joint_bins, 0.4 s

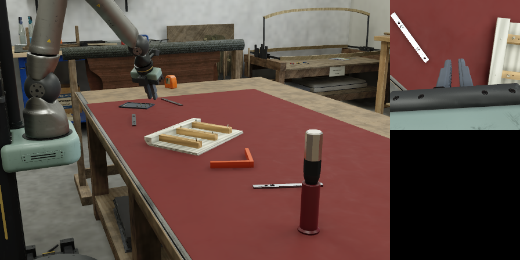R joints 22 8 28 134 35 24 -70, 445 102 137, 29 33 -90, 71 -70 -3, 12. Torso joints 430. Base. Camera -20 -1586 496, 34 90 -28, 93 -36 -2

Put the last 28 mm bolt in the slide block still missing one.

58 139 115 117 71 108 232 28 128 128 128 128
